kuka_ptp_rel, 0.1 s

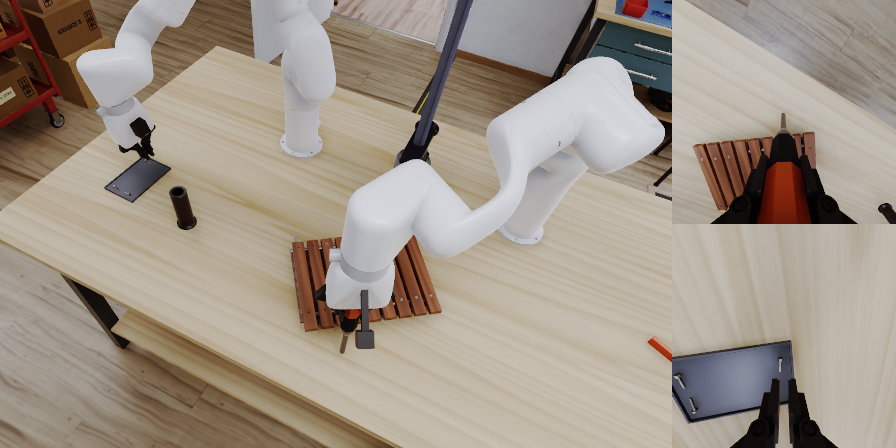R joints -39 14 -8 129 0 45 52, 347 -652 60, -12 7 -99, -98 14 13, 9. L joints 5 30 29 82 -14 71 -116, 600 53 213, -1 -2 -100, 49 -87 1, 30. Camera 958 134 887, -59 -21 -78, -42 90 8

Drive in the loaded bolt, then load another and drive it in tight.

R: GRIP(9.3)
L: PTP_REL {A1 -0.09, A2 -0.02, A3 -0.02, A4 0.04, A5 0.01, A6 -0.02, A7 -0.10}
L: GRIP(0.0)
